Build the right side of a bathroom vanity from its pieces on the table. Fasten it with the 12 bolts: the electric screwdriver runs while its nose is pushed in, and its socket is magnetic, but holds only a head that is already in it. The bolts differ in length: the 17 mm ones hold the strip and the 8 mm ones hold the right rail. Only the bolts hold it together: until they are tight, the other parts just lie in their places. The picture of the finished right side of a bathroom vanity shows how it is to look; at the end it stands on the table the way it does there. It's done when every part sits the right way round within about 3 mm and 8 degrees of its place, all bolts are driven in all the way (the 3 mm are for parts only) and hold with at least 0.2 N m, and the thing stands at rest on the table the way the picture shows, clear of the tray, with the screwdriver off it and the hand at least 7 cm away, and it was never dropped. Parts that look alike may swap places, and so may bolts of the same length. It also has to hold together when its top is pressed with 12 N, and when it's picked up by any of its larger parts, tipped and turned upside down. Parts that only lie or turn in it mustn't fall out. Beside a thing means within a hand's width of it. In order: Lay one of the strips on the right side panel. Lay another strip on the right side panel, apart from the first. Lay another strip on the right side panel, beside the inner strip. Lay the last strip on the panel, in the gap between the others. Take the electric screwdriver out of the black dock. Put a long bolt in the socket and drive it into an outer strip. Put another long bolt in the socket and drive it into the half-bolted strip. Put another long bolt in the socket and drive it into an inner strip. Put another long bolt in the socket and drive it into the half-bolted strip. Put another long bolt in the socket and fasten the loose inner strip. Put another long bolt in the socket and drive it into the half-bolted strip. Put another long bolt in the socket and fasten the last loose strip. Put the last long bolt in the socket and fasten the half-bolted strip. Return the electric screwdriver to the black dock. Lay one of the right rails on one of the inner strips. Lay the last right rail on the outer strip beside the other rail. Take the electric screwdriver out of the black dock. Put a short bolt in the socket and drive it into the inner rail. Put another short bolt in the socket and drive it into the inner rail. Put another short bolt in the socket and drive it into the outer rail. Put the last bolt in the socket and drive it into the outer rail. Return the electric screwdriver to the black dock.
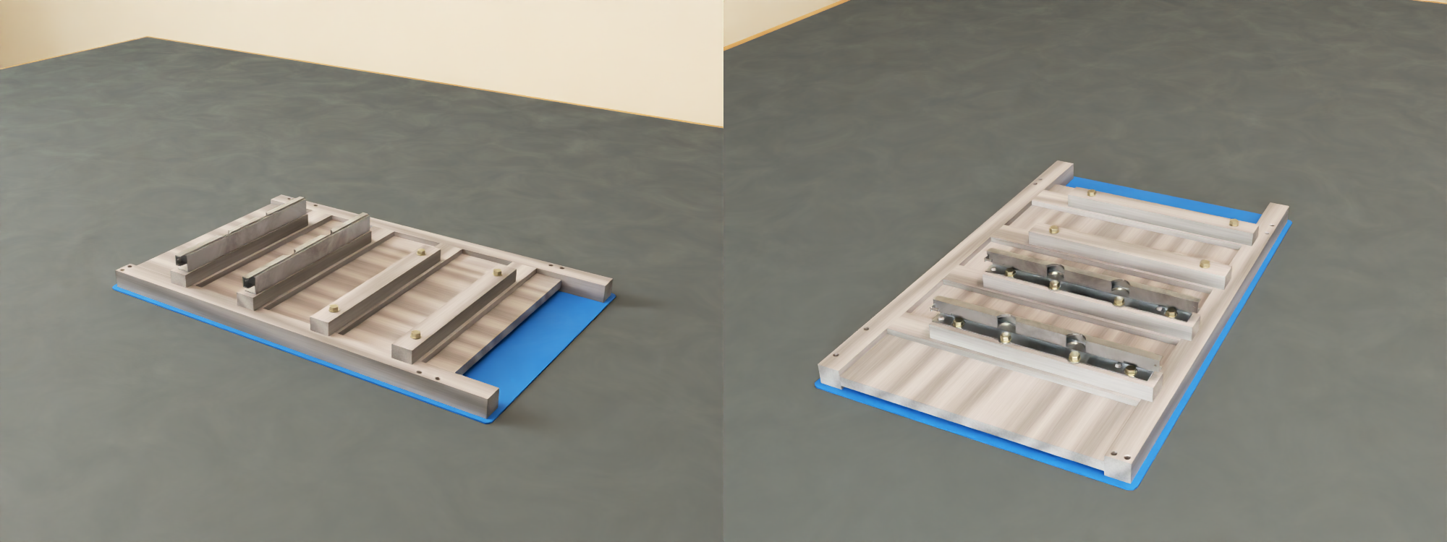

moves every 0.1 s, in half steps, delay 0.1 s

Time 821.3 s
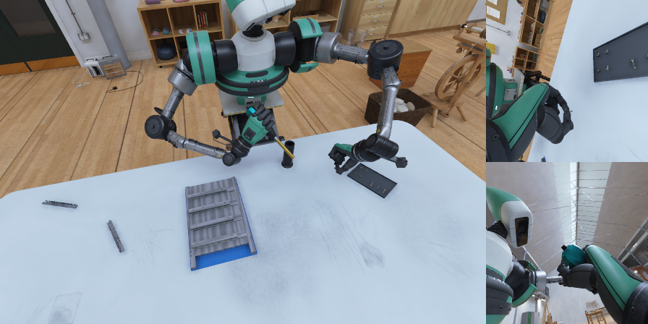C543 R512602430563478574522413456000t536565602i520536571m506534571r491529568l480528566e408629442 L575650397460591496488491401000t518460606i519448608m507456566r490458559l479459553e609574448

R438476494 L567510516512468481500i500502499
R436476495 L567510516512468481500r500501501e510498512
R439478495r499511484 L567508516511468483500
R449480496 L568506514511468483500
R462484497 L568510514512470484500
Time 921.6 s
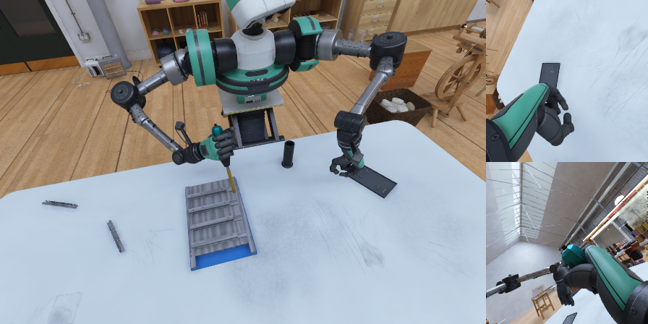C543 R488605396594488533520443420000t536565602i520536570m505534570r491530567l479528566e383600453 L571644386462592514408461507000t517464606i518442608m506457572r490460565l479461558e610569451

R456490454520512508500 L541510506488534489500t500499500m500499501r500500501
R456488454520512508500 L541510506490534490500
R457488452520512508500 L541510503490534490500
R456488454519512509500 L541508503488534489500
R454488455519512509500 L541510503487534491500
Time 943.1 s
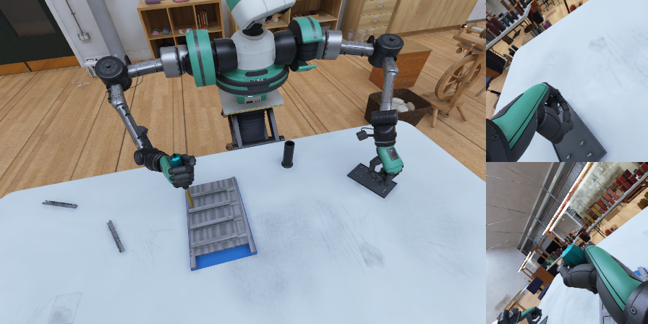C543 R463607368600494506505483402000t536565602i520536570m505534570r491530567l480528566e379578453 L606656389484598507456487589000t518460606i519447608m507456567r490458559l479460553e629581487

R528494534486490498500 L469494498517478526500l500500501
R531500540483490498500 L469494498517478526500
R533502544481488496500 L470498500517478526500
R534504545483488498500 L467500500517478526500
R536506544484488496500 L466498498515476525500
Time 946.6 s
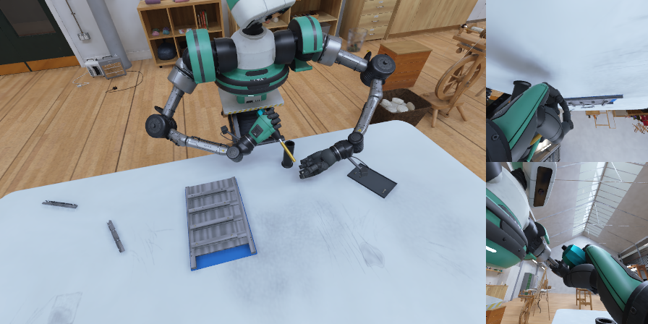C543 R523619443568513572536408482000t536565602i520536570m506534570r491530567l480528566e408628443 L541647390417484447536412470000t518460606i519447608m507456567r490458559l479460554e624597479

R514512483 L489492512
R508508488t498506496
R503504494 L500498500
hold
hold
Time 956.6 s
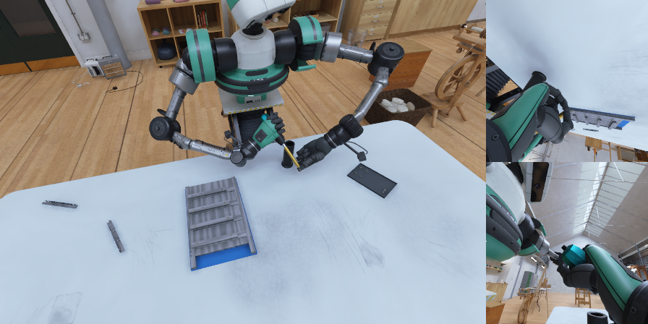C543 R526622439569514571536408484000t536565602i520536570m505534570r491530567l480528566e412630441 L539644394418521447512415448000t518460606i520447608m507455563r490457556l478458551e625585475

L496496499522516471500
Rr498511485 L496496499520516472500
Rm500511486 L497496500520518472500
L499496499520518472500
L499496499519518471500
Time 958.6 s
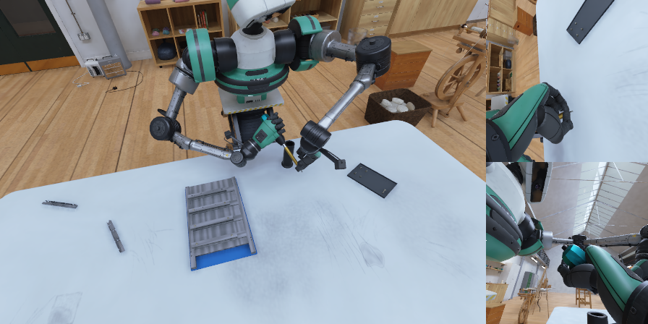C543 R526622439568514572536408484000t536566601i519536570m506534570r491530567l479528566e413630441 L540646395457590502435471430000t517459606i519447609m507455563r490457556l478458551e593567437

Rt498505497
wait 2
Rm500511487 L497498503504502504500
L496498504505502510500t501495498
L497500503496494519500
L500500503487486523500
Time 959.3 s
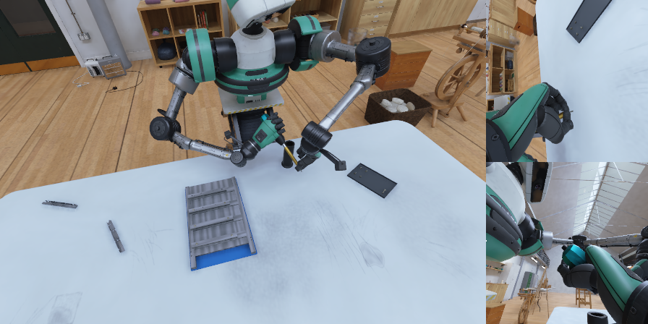C543 R526622439568514572536408484000t536565602i520536570m506534570r491530567l479528566e413630441 L540645395455589504435470430000t518459606i519447609m507455563r490457556l478458551e594568438

L503498506481482526500
L503500506480480525500
L502502504480480525500
L500502503480482528500t501494497
L500500503480482528500
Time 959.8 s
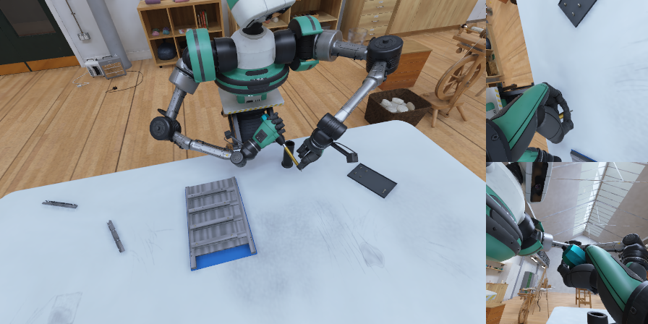C543 R526622439568514572536408483000t536565602i520536570m506534570r491530567l479528566e413630441 L539645395438576483455447428000t518460606i519448608m507455563r490457556l478458551e607570447

L500500503481482526500
L500500503481482526500
L502500504481482526500
L502500504480480525500
L500502503480480525500e530516550
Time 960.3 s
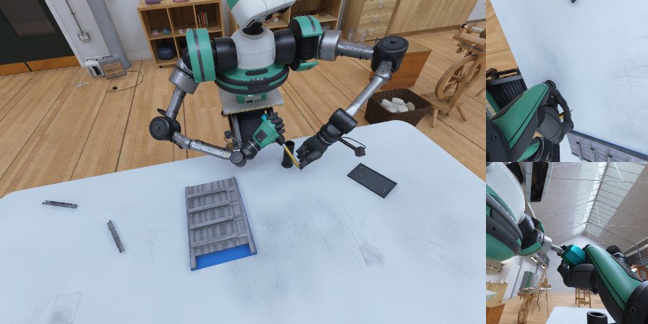C543 R526622439569514571536408484000t536565602i520536570m506534570r491530567l479528566e412630441 L539645395426555460482428434000t518460606i519448608m507455563r490457556l478458551e618575461

L499502501480482528500
L500502500480482528500
L501498501481482526500
L502502504480482525500
L500502503478482526500
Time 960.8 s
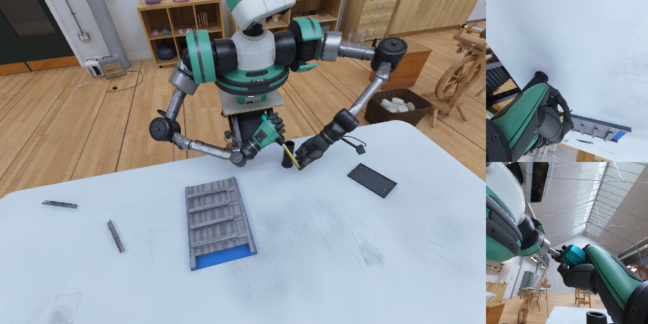C543 R526622439569514571536408484000t536565602i520536570m506534570r491530567l479528566e412630441 L539644394425528440511416447000t518460606i519448608m507455563r490457556l478458551e625581473

L499502501480480528500
L499502501481480526500
L499500501482482522500
L500500500489486512500
L500500500497490503500
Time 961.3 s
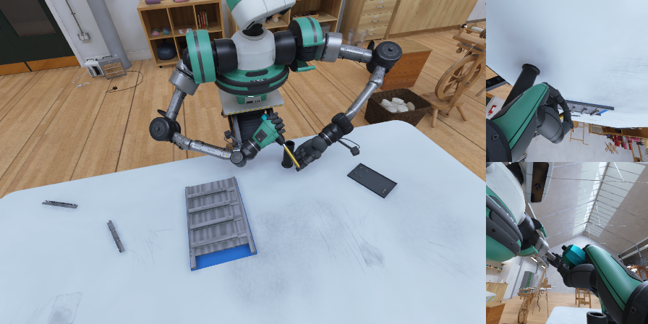C543 R526622439568514571536408484000t536565602i520536570m506534570r491530567l479528566e412631441 L539643394432502426536414464000t518460606i519448608m507455563r490457556l478458551e627588483

Rm499511487 L501500499503494500500
L503500497504496498500
L503502497
hold
hold
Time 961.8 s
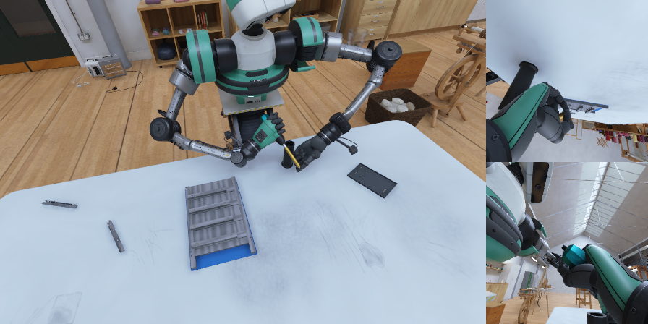C543 R526622439568514572536408484000t536565602i520536570m505534570r491530567l479528566e413631441 L540643393438500422540414468000t518460606i519448608m507455563r490457556l478458551e627587483

L501500499
hold
hold
hold
Rm500511487
hold
hold
hold
hold
hold
hold
Rt499505497
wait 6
Lt500494496
hold
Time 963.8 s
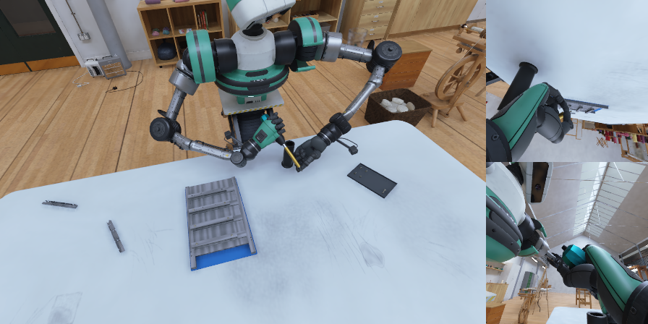C543 R526622439568514572536408484000t537565601i520536570m505534570r491530567l479528566e413631441 L540644393438500422540414468000t518460606i519447608m507455563r490457556l478458551e627587483

Rt498506497m500511487
Lt501494497
hold
Rr499511485
hold
hold
Rt497506496
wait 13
Lt502494496
hold
hold
hold
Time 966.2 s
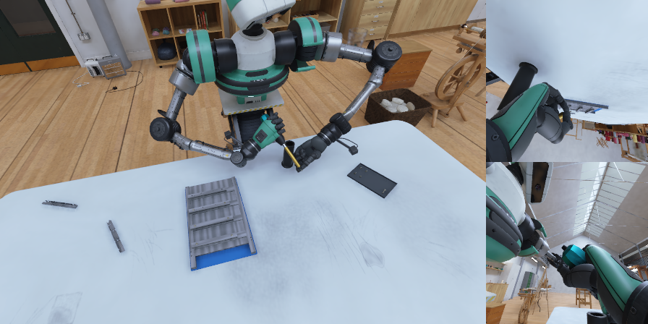C543 R526622439568514572536408484000t536565602i520536570m505534570r491530567l479528566e413631441 L540644393438500422540414468000t517460606i519448608m507455563r490457556l478458551e627587483

Rr498511486
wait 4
Lt501494497i501505497
Lt501497499i501502499
Lt500501500i500499500
Rr499511486
Rt498505497 Lt500503500i499498500
Lt500503500i499497500
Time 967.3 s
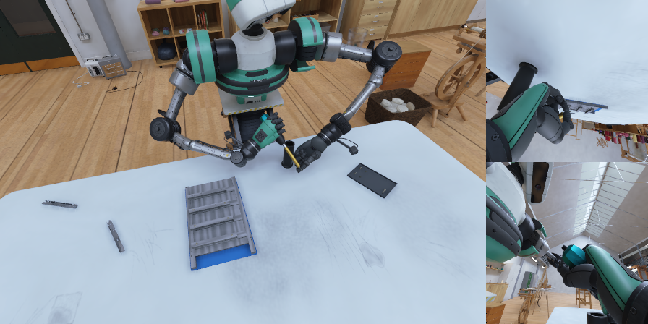C543 R526622439568514572536408484000t536565602i520536570m505534570r491530567l479528566e413631441 L540644393438500422540414468000t517460606i519447608m507455563r490457556l478458551e627587483

Lt500504500i499496500
Lt500502500i500496500m500500501
Li500497500m500501505r500502504l500501501
Lt500501500m500502507r500501504l501503504
Lm500502508r500502507l501503505
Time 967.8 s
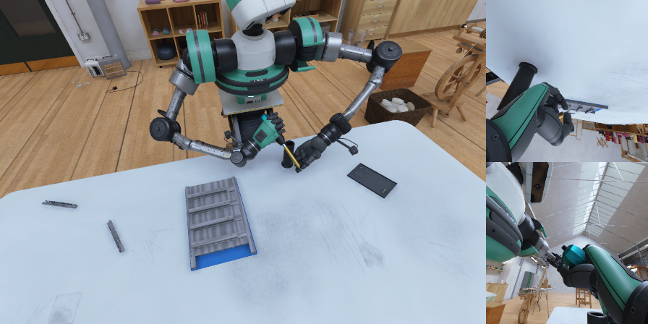C543 R526622439568514572536408484000t536565602i520536570m505534570r491530567l479528566e412631441 L540644393438500422540414468000t517464606i519442608m507455564r490458557l478458552e627587483

Lt500504500i499497500m500500506l501501505
Lm500499504r500501505l500500504
Lm500500502r500500502
Lm500500502r500500502l500500502
L504500504
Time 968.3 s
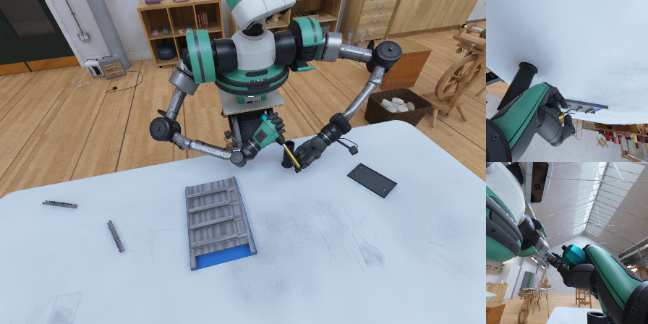C543 R526622439568514572536408484000t536565602i520536570m505534570r491530567l479528566e412631441 L540644393438500422540414468005t517468606i518438608m507457573r490460565l478461558e627587483

L512502508r500500501
R495496506 L519506512
R491490513 L524508512
R488488513 L530508512
R486488509500500500500 L530508512497500500500
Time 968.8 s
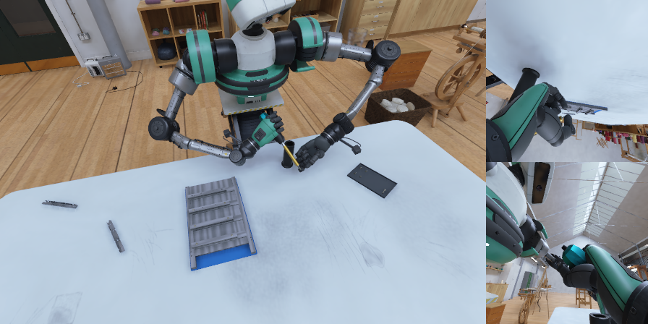C543 R525621440568514572536408484000t536565602i520536570m505534570r491530567l479528566e411630442 L544645395438500422540414468005t517468606i518438608m507457574r490460566l478461559e628587487

R482488499504502501500 L531508507497504497500
R476486488509506503500 L531506502498510490500t500499500i500501499
R468486476512508505500 L531502496497516483500
R461488466516510506500 L532500492495522476500i500501500
R455488463519510506500 L535500492495524473500t500499499i500502499m500500499
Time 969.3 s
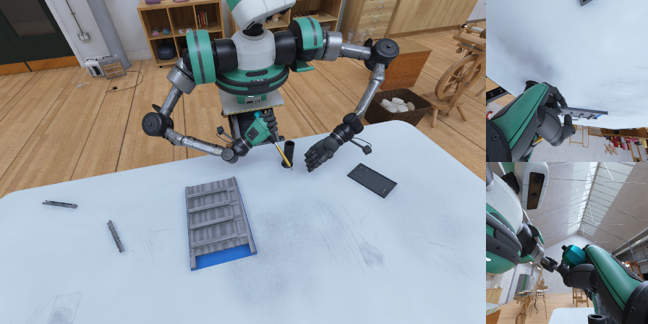C543 R519618437571510569537411475000t536565602i520536570m505534570r491530567l479528566e405627444 L552647396432503427530410467005t517467606i518439607m507457574r490460566l478461559e629587491

R453486465517512505500 L537500493495524470500t501496498i501504498m500500497r500500498l500500498
R455484463517512505500 L537500493495524470500t501494497i501506497r500500497l501500497
R458484463517512508500 L534498490495524473500t501495498m500500497e498484485
R459484462517510508500 L534500490495524473500t500496499i500504499m500500497r500500497l501499498
R458486463519510506500t498506497 L535500492493524472500t499504503i499497503m499500503r500500503l500500503
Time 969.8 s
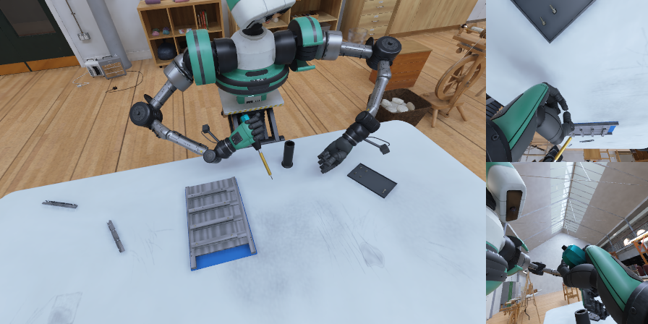C543 R508614427578503562538419456000t536565602i520536570m505534570r491530567l479528566e395618449 L561647394420519443500405469000t518462603i519444605m507457571r490460563l479461557e629585489

R456488465519512506500 L534504493495524470500t499504503i499496503m500500502r500500502l500501502
R456486465517512505500 L534500490496524472500t499503502i499497502m500500503l500501503
R456486465517512505500 L535498492496522472500t500501501m500500502r500500501
R458486466519512506500 L534498493495524473500t500499500
R458484466517512508500i501509484 L534500493493524472500r500500501
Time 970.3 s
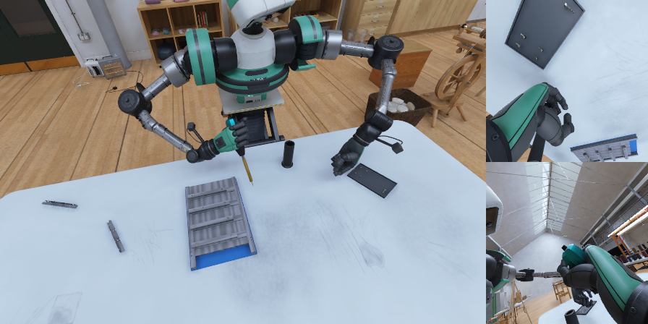C543 R497612418584497555537429440000t536565602i520536570m506534570r491530567l479528566e387607453 L569649393416536458472407475001t517465606i518441608m507457573r490460565l479461559e628582485

R455486466517512508500 L532500492493524472500i500501500
R455486466519510506500 L532500492495524470500t500498499i500502499m500499499
R455484466519510506500 L531500493496524472500t501496498i501504498m500500497r500500498l500500498
R456484465519512506500 L532500492495524473500t501494497i501505497m500500497r500500497
R458486463516512506500 L532500492493524472500m500500497l501500497
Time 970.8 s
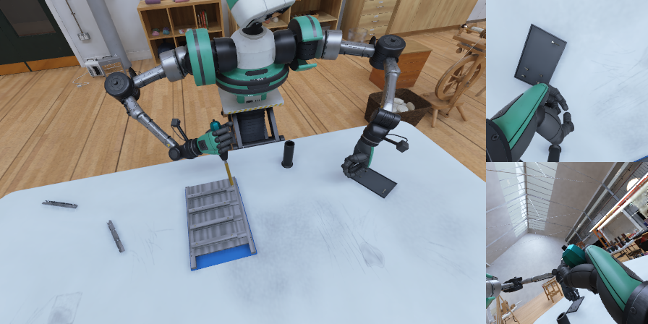C543 R484607408590493544533444424000t536565602i520536570m505534570r491530567l479528566e380592454 L579650392421556476444418491000t518462605i519444607m506457572r490460565l479461559e627581481

R460486463516512506500 L534502493495524470500t499503502i499498502m500500499r500500499l501500500
R458484463519512506500 L532500492495522470500m500500502r500500502l500500502
R458484466519512506500 L531500493495522473500t499504502l500500502
R458484466519512506500 L531500493495524473500r500500502
R458482466517512508500e511424494 L531500493493524472500m500499502r500500501l500500501
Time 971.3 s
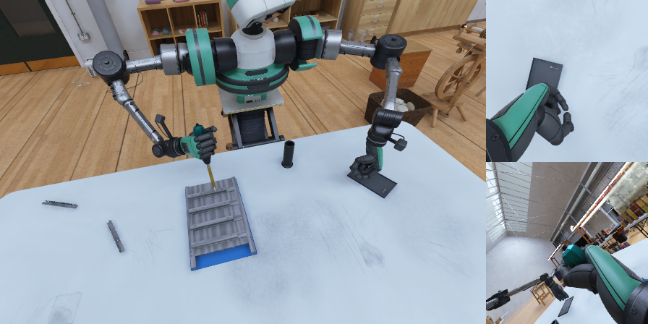C543 R473604398594492532526460412000t536565602i519536570m506534570r491530567l479528566e379573453 L588651390433574488425434509000t517463606i518443608m506457573r490460565l479461559e626579478

R458484466517512508500 L529500492495524470500e498488490
R458484466519512506500i502509484 L530502495495524470500
R458484463519512506500 L530500495495524473500
R461490469516510506500 L530498495495524473500
R467500474514510505500 L530500495493524472500
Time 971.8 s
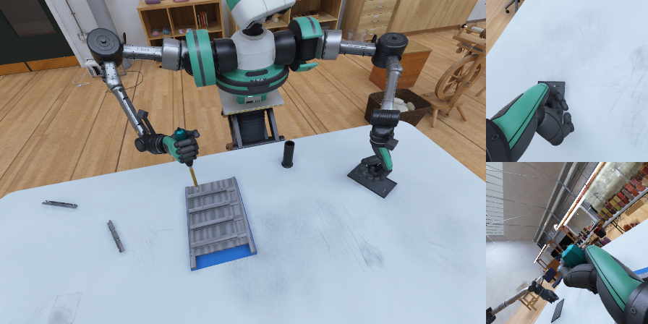C543 R463601389597492521519475405000t536565602i520536570m506534570r491530567l479528566e382556453 L596652389450587496416453528000t517463606i518443608m507456574r490460566l479461560e626577477

R477514481510506504500 L530500495495524470500
R488526489504502504500 L530500495495524470500
R497530494 L528502493493524472500
R499524499500502503500 L528504496495524473500
R500514500 L530504497495522473500
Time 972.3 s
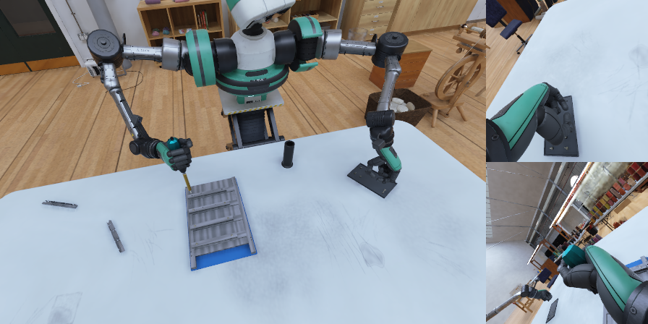C543 R458606384598493517515483403000t536565602i520536570m506534570r491530567l479528566e382557452 L605653387476597500416479550000t517463606i518443608m507456574r490460566l479461560e626577477

L531504496493524472500
L530504497493524472500
R501498501501500501500 L527502498493524472500
L527506498495522473500
Rt497506496 L524514498496520477500
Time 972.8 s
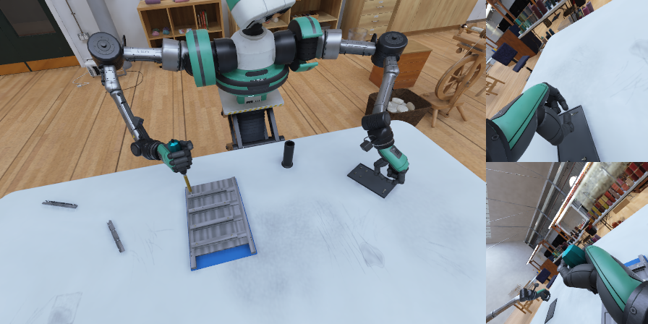C543 R458607384599493516515484402000t536565602i520536570m506534570r491530567l479528566e382559452 L614654386501600498427502568000t517463606i518443608m507456574r490460566l479461560e627577479

L517526499497514486500
L508536500
L501530501499500499500
hold
hold
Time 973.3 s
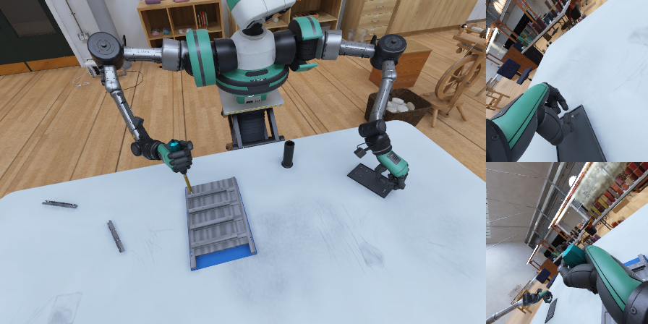C543 R458607384599493516514484402000t536566602i520536570m506534570r491530567l479528566e382559452 L617660385509599496433509573000t517463606i518443608m507456574r490460566l479461560e627580479

Rm500511486
hold
L500500500
Rl499511481
hold
Rt498505497
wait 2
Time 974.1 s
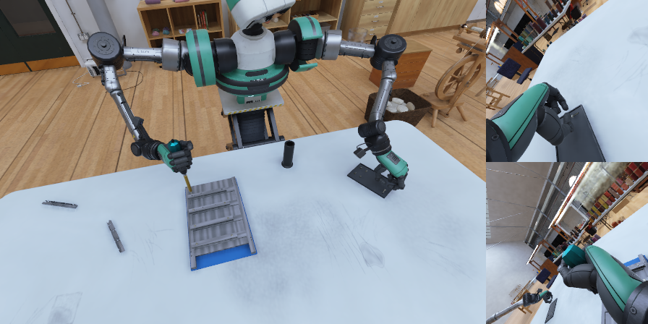C543 R458607384599493516514484402000t536565602i520536570m506534570r491530567l479529566e382559452 L617660385509599495433510573000t517463606i518443608m507456574r490460566l479461560e627580479

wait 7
Rm499511487
hold
hold
hold
hold
hold
hold
Rm500511487
hold
hold
R499502499
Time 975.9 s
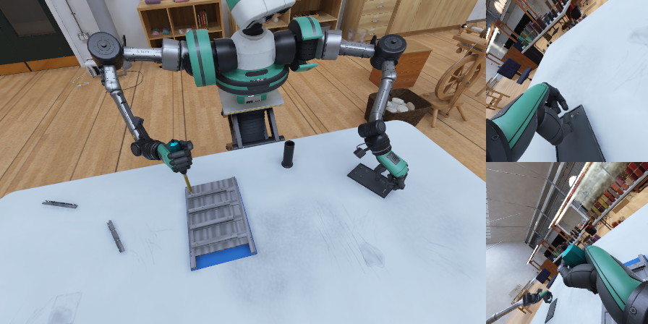C543 R458607384599493516514484402000t536565602i520536570m505534570r491530567l479529566e382559452 L617660385509599495433510573000t517463606i518443608m507456574r490460566l479461560e627580479

R499506499
R500508500
R501508501r499511485
R501506501
R500506503t498504497
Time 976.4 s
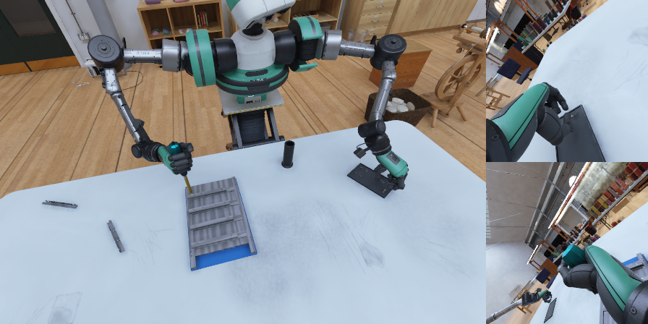C543 R458609384599493516515484402000t536565602i520536570m505534570r491530567l479529566e381561452 L617660385509599495433510573000t517463606i518443608m507456574r490460566l479461560e627580479

R499506501
R499508501
R501508501
R501510501
R500510500
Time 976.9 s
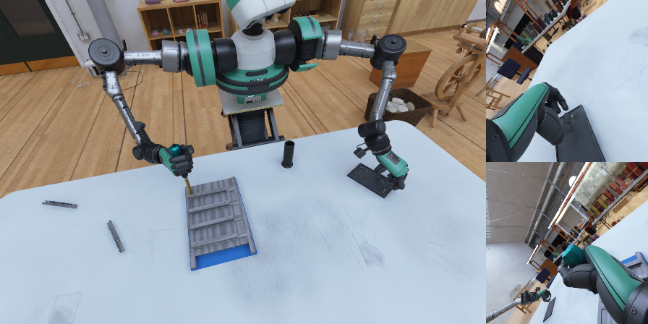C543 R458612384599493516514484402000t536565601i520536570m505534570r491530567l479529566e381563452 L617660385509599495433510573000t517463606i518443608m507456574r490460566l479461560e627580479

R500510500
R501498501t499505498
hold
Rl499510481
hold
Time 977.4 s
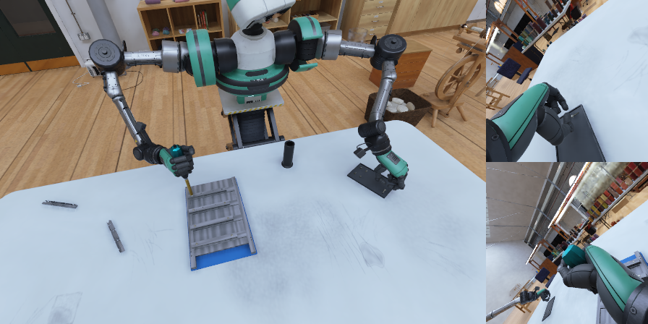C543 R458613384599494516515484402000t537565602i520536570m505534570r491530567l480529566e381564452 L617660385509599496433509573000t517463606i518443608m507456574r490460566l479461560e627580479

R499498501
hold
hold
hold
Rr498511486
hold
hold
Rt498506496
hold
hold
hold
hold
Rt497506497
Rr499511486
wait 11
R500500500t498506496
R500504500m500511487
R501506501
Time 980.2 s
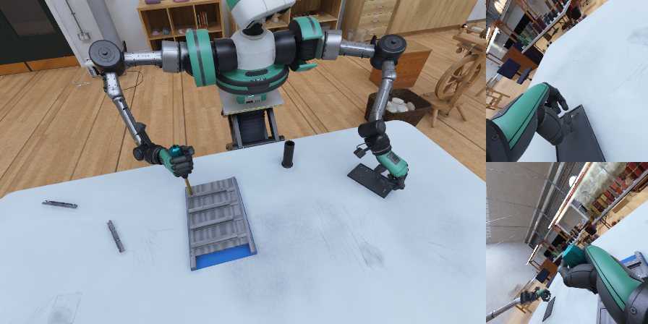C543 R458613384599493516515484402000t536565602i520536570m505534570r491530567l479528566e381564452 L617660385509599495433510573000t517463606i518443608m507456574r490460566l479461560e627580479

R501508501
hold
R501506501
R501506501
R501506501
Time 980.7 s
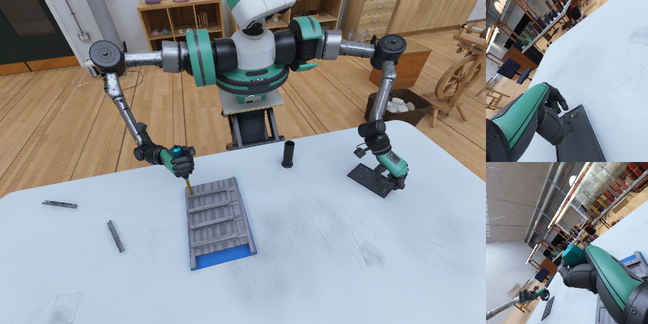C543 R459613384599494516515484402000t536565602i520536570m506534570r491530567l480529566e380565452 L617660385509599495433510573000t517463606i518443608m507456574r490460566l479461560e627580479

hold
hold
R500504500
hold
hold
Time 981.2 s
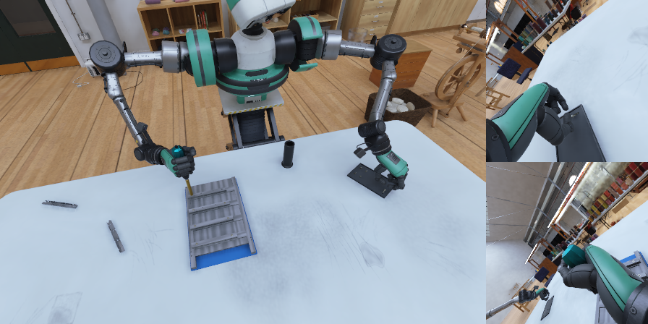C543 R459614384599495516515484402000t536565602i520536570m506534570r491530567l480529566e380565452 L617660385509599495433510573000t517463606i518443608m507456574r490460566l479461560e627580479

R500506500e495520506
hold
R499506501
R499508501
R500508500
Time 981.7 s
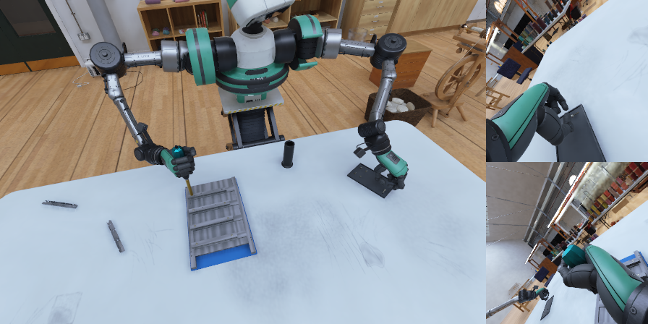C543 R459614384599495516515484402000t536565602i520536570m506534570r491530567l480529565e380566453 L617660386509599495433509573000t517463606i518443608m507456574r490460566l479461560e626579478

hold
hold
R497506500
hold
R500508500
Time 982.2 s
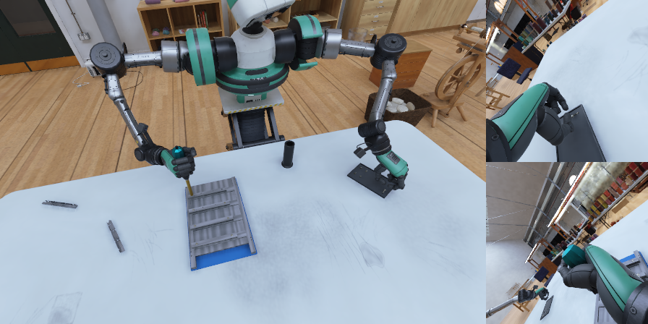C543 R459614384599495516515484402000t536565602i520536570m506534570r491530567l480529566e380566453 L617660385509599495433510573000t517463606i518443608m507456574r490460566l479461560e626579478

hold
hold
R497506500
hold
hold
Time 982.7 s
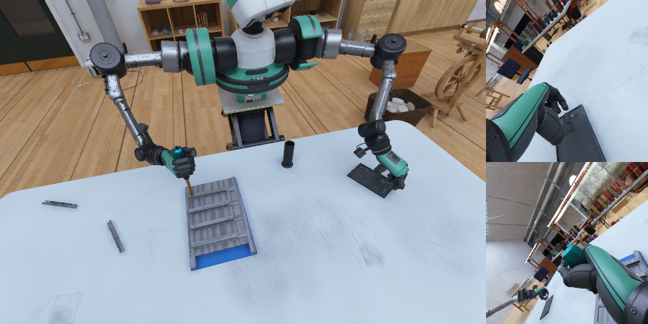C543 R459615384599495516515484402000t536565602i520536570m506534570r491530567l480529566e380567453 L617660385509599495433510573000t517463606i518443608m507456574r490460566l479461560e626579478

R500508500
hold
Ri501510485
Rm499511487
R497506500
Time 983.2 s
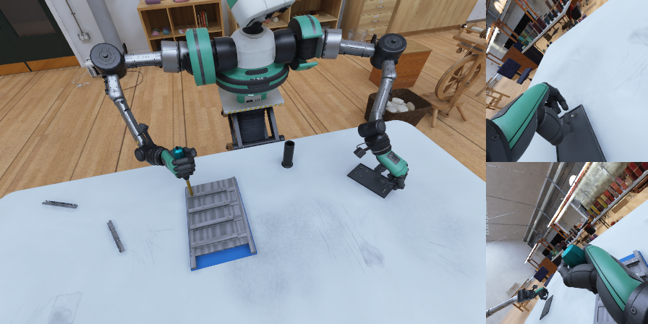C543 R459615384599496516515484402000t536565602i520536570m506534570r491530567l480529565e380567453 L617660385509599495433510573000t517463606i518443608m507456574r490460566l479461560e626579478

R497508500r498511486
hold
hold
hold
L499504499
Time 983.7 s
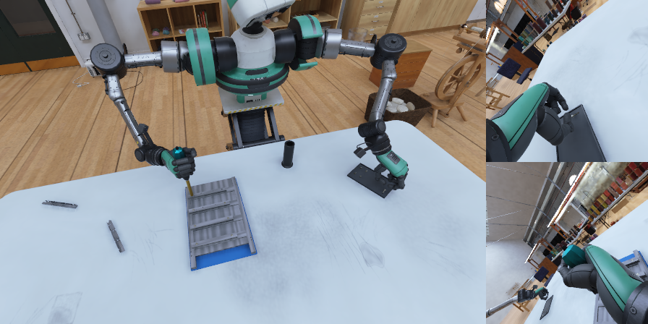C543 R459615384599495516515484402000t536565602i520536570m505534570r491530567l480529565e380567453 L617660385509599495433510573000t517463606i518443608m507456574r490460566l479461560e626579478

L499516499500498500500
L496526499
L496526499499498499500
L499522499499498499500
R499508501 L499516499
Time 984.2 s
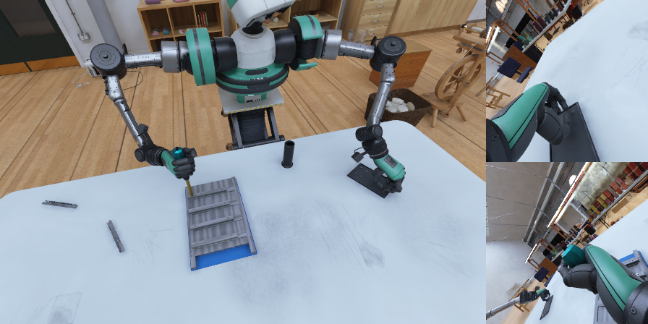C543 R459615384599495516515484402000t536565602i519536570m505534570r491530567l480529565e380567453 L616665385510599495432510572000t517463606i518443608m507456574r490460566l479461560e626581477

L500512500
L500506500
Rm500511487
hold
Ri502509484
